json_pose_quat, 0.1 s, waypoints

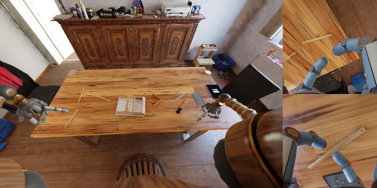R 478 -751 43, 0 -1 -100, 91 41 0, 26, tips 0 -23 162, 143 0 160, 0 23 163, -146 0 158. L 518 625 318, 0 0 -100, -100 -9 0, 22, tips 0 21 163, 146 0 157, 0 -21 163, -146 0 157. Base. Camera 109 -11 988, 61 -9 -79, -14 -99 0
{"right": {"position": [0.478, -0.751, 0.043], "rotation": [0.001, 0.545, 0.838, -0.002], "gripper": 0.026, "thumb": [0.000, -0.023, 0.162], "index": [0.143, 0.000, 0.160], "middle": [0.000, 0.023, 0.163], "ring": [-0.146, 0.000, 0.158]}, "left": {"position": [0.518, 0.625, 0.318], "rotation": [0.001, -0.737, 0.676, -0.001], "gripper": 0.022, "thumb": [0.000, 0.021, 0.163], "index": [0.146, 0.000, 0.157], "middle": [0.000, -0.021, 0.163], "ring": [-0.146, 0.000, 0.157]}, "base": [0.000, 0.000, 0.000]}

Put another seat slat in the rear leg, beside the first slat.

{"right": {"rotation": [0.002, 0.539, 0.842, -0.002], "gripper": 0.023, "thumb": [0.000, -0.021, 0.162], "index": [0.147, 0.000, 0.157], "middle": [0.000, 0.021, 0.163]}, "left": {"position": [0.518, 0.625, 0.319], "rotation": [0.000, -0.739, 0.673, -0.001], "gripper": 0.023, "index": [0.145, 0.000, 0.158], "middle": [0.000, -0.022, 0.163], "ring": [-0.147, 0.000, 0.157]}}
